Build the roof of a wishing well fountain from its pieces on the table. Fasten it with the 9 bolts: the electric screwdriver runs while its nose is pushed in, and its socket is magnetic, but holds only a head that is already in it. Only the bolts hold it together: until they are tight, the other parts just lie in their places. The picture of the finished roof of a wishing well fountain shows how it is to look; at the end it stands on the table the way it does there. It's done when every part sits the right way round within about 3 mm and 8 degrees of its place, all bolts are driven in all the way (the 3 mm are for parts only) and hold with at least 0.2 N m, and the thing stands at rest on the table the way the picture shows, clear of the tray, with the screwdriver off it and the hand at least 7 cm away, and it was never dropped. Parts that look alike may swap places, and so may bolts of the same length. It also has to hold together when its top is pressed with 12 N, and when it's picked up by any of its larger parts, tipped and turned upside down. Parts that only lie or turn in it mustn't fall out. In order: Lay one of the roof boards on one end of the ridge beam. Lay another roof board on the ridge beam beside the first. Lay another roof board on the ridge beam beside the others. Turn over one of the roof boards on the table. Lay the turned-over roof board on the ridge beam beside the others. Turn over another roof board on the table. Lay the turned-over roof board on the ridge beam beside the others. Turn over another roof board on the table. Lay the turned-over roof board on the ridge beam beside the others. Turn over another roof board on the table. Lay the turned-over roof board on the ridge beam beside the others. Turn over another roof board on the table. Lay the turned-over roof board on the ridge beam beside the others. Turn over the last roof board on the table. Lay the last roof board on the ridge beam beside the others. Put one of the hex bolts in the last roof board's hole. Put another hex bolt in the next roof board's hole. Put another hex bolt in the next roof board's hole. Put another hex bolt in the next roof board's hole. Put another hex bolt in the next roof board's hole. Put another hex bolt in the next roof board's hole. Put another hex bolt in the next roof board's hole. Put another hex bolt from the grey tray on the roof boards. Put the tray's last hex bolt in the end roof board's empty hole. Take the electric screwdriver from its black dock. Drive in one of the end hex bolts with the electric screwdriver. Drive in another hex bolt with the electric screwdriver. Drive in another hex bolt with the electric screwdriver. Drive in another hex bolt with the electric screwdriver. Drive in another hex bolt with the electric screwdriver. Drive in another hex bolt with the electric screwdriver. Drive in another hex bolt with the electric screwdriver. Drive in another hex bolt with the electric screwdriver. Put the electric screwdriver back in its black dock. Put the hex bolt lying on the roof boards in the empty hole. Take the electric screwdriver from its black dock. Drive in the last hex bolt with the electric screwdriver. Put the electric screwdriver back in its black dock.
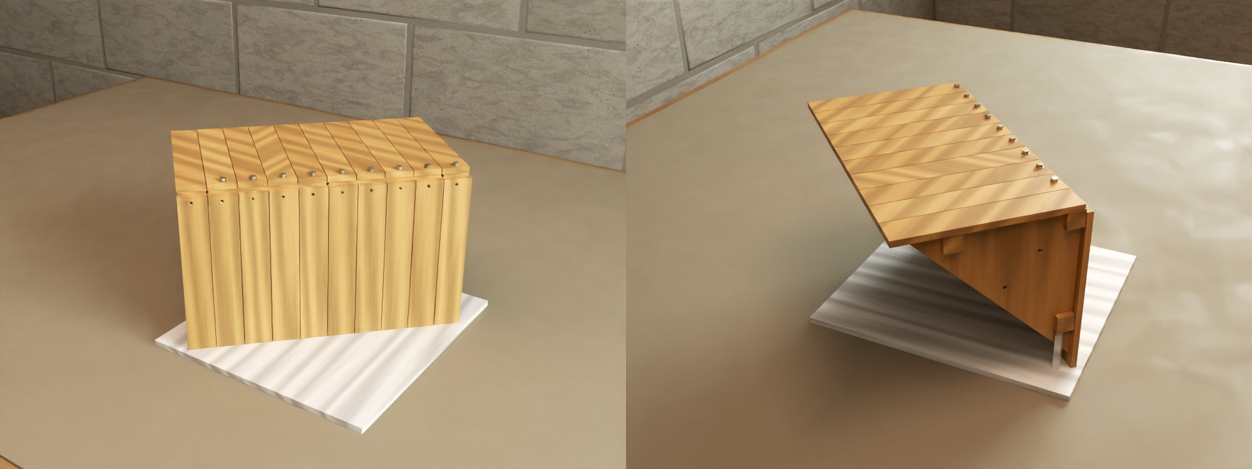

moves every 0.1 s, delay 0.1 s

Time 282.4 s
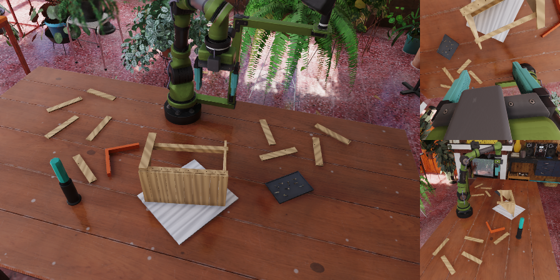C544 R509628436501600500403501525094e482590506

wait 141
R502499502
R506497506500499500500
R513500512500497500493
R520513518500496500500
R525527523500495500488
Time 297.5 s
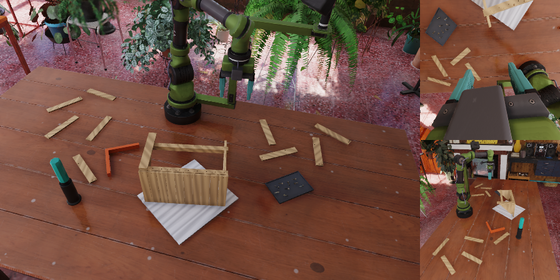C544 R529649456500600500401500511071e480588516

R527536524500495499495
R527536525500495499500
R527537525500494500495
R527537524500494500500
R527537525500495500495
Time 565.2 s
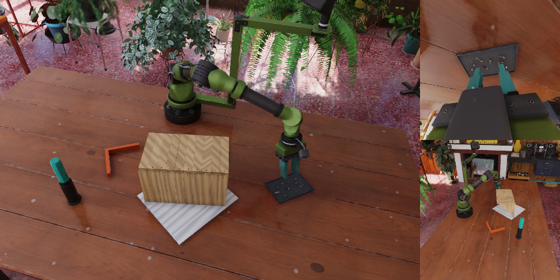C544 R578707423511597477591500543037e501628459

R501516504
R501520505
R501520504500501500500
R501516502
R500511501
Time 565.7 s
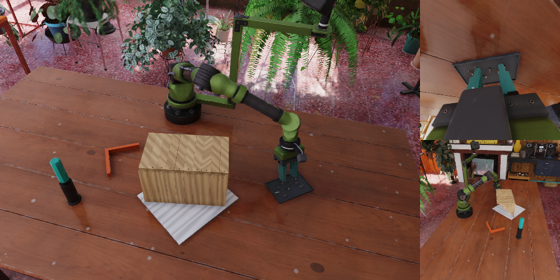C544 R579716425511597477591500542037e503632458

R499507504
R498504509
R496504516
R494504525e494493502
R492504534502500501500
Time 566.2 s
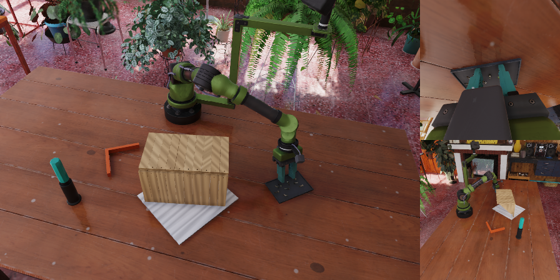C544 R578718429511596476591500542037e502629459

R491505536
R491505537
R491505535
R493505529
R494504520
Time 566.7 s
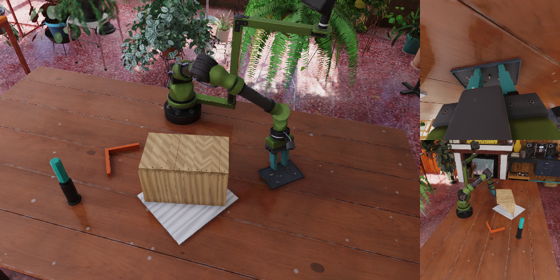C544 R573718444511596475591500542037e500623462

R496504512
hold
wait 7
R498503505502500501503
R498497505
R498487504503500501489
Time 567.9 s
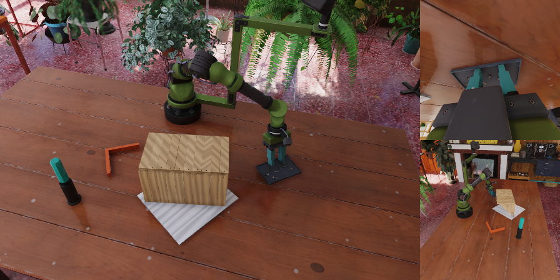C544 R572718447511597476591500542037e499622462

R499474500506500503500e492495501
R499465496509500504476
R498466496512500505500
R498469495513500505490
R499478496511500504500
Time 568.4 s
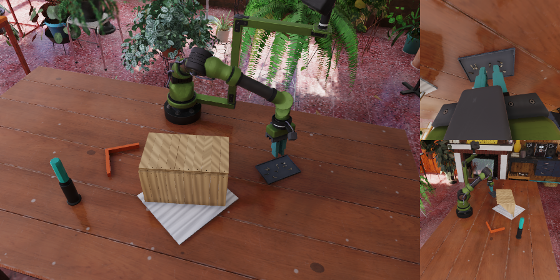C544 R571701446503600493591500542011e497620463

R499489498508500503500
R499497499505500502500
hold
hold
hold
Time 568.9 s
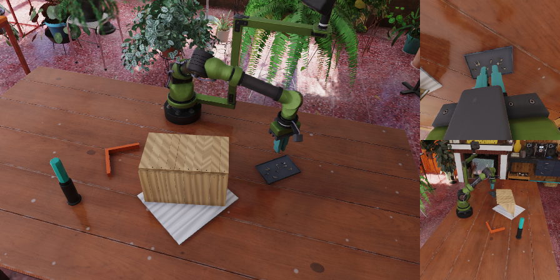C544 R571698445500600501591500542011e498621462

hold
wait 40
R500496500500505500500
R500490499500511500500
R500490498499520500500
R501496497499530500500
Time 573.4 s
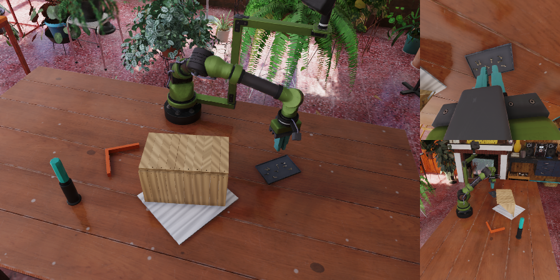C544 R571696445500600501596500526011e498619464

R501502497500536500500e503501500
R502504497500538500500
R501505497499538500500
R501505497499538499500
R501506497500539499500
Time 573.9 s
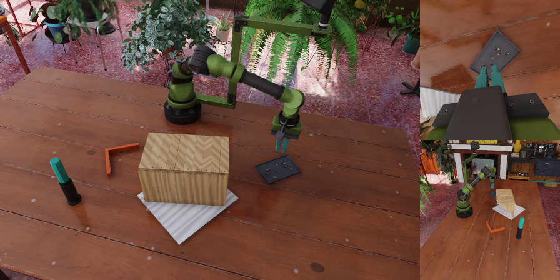C544 R572697443500600500591500458011e500619465

R501507497500539499500
R502507497499538499500e503502499
R502507497499538499500
R501507497500539499500
R501507496500539499500
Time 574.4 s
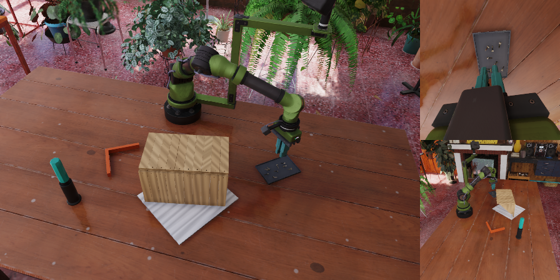C544 R572701441501600499540498408011e502619465

R501507496500538499500
R501507496500538499500
R501506496499539499500
R501507497499539498500
R501508497500538498500e503502499
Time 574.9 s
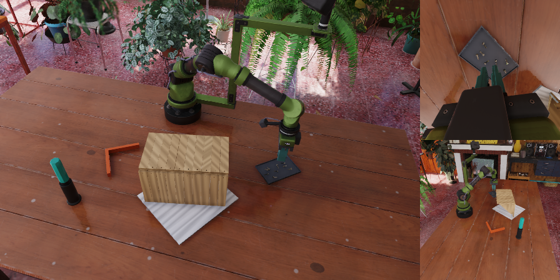C544 R573705439501600497468498405011e505619467

R501509497500538498500
R501509496500539498500
R501509497500539498500
R501509496500536498500
R501508497500532499500
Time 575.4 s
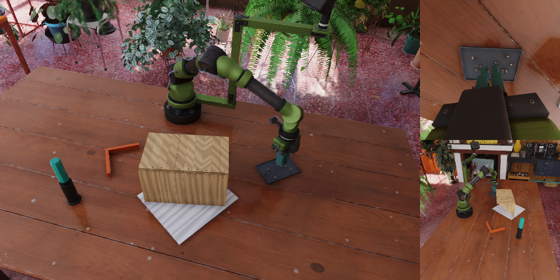C544 R574710437502600496414500449011e508621468

R501509498500524499500
R501510498500516499500
R500508499500508499500
Re499502497
hold
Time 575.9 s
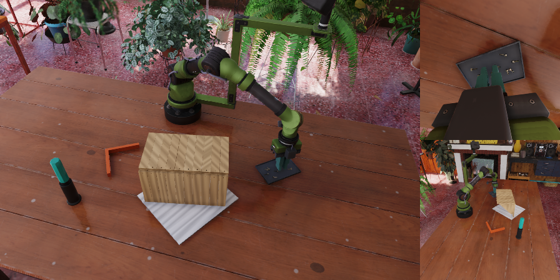C544 R574714437502600496404501474011e509622467

hold
hold
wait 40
R498502507
R496504515
R496506520500501500500
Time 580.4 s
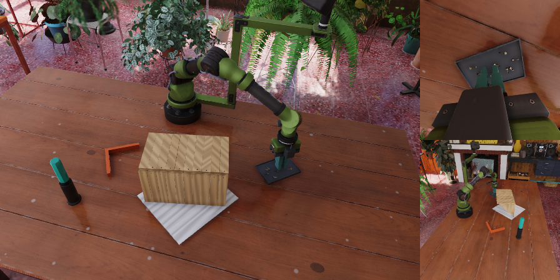C544 R573715440502600496404501473011e509621468

R496507520
R497509514
R499509506
R500506501500500501500
R500503500
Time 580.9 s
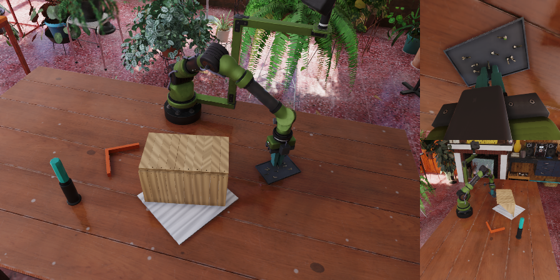C544 R572719446502600496403500474011e509620469

hold
R500500500500500500489
hold
hold
hold
hold
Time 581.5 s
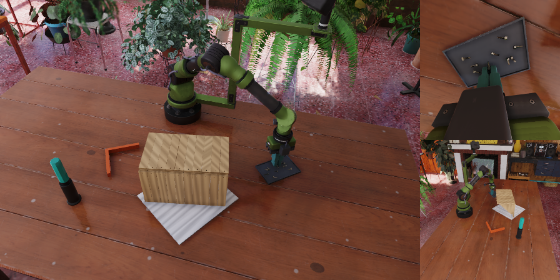C544 R572719446501600496403500474006e509620469

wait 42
R499498500499499500500
R496488497497495501500
R492477493495488503500
R487471488492479505500
R482470484489473508500
